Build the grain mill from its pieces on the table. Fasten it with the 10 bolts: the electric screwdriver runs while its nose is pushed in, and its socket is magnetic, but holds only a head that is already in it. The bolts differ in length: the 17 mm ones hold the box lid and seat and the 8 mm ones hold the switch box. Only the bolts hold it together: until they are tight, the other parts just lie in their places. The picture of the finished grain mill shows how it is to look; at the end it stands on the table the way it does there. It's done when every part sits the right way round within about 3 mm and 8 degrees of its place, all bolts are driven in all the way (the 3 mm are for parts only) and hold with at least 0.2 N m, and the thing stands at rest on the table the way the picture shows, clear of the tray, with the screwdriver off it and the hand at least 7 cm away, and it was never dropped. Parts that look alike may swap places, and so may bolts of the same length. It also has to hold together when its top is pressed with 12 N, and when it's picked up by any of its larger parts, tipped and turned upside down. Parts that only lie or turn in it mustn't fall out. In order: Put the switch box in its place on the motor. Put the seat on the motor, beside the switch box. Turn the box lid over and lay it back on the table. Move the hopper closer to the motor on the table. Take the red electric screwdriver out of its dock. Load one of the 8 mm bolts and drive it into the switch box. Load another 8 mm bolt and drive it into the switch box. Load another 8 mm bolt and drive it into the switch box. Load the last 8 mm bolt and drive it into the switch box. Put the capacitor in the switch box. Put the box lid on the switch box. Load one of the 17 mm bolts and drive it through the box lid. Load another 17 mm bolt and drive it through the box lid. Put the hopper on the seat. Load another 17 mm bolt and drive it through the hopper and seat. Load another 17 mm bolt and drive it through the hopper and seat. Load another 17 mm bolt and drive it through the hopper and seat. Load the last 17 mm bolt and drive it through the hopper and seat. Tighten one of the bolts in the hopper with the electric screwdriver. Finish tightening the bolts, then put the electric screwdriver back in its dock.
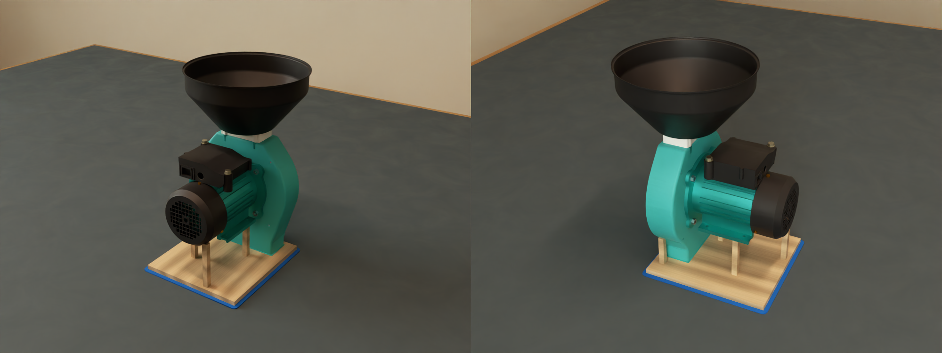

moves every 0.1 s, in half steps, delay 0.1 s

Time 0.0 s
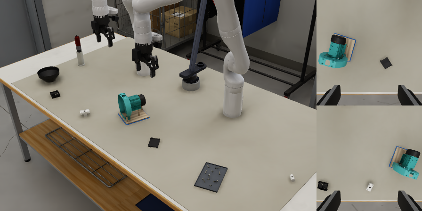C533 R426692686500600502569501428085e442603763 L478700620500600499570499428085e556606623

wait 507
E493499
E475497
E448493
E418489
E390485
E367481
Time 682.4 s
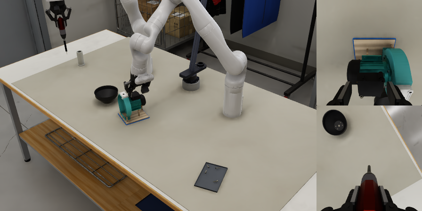C533 R365680726502600499401502483030e438605756 L465740644484594531411500455056e517628676

hold
hold
hold
hold
hold
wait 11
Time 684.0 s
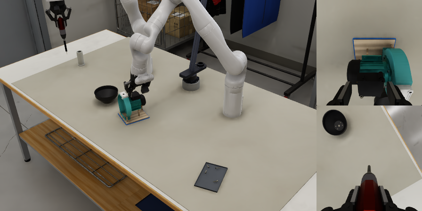C533 R365680726502600499401502483030e438605756 L465740644484594531411500455056e517628676

hold
hold
hold
hold
hold
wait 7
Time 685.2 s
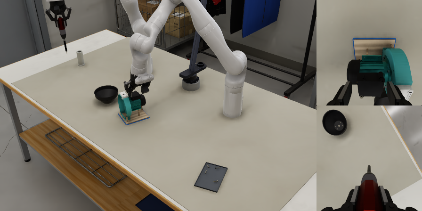C533 R365680726502600499401502483030e438605756 L465740644484594531411500455056e517628676

hold
hold
hold
hold
hold
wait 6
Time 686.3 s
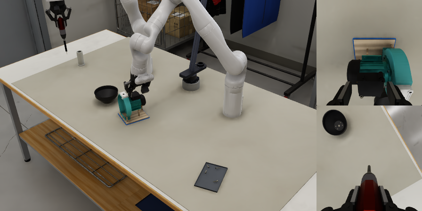C533 R365680726502600499401502483030e438605756 L465740644484594531411500455056e517628676

hold
hold
hold
hold
hold
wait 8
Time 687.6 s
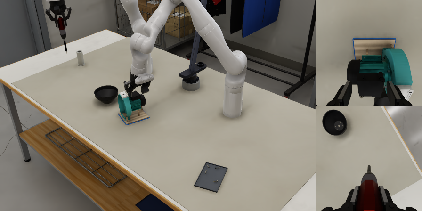C533 R365680726502600499401502483030e438605756 L465740644484594531411500455056e517628676

hold
hold
hold
hold
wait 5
L500502500
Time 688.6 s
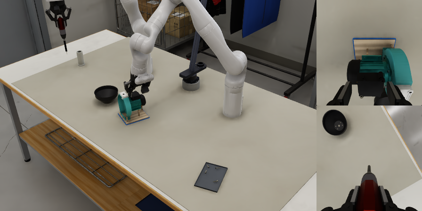C533 R365680726502600499401502483030e438605756 L465740644484594531411500455056e517628676

L499504499
L499508499501500501500
L497512497
L500514497
L499512499
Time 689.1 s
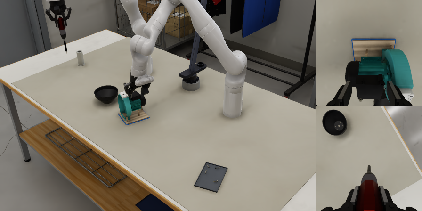C533 R365680726502600499401502483030e438605756 L465742644484593532411500455056e516628676

L500510500
L500508500500502500500
hold
L499500499500500500481
L500500500
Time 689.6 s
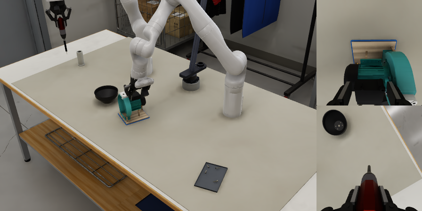C533 R365680726502600499401502483030e438605756 L465744644484593532410500456056e515629675

hold
hold
hold
hold
hold
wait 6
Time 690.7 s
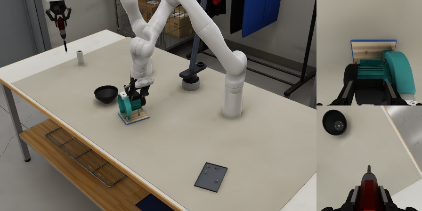C533 R365680726502600499401502483030e438605756 L464744644484593532410500456048e515629675

hold
hold
hold
hold
hold
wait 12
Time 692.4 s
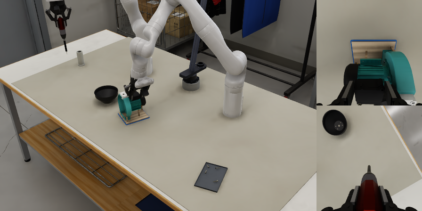C533 R365680726502600499401502483030e438605756 L464744644484593532410500456048e515629675

hold
hold
hold
hold
hold
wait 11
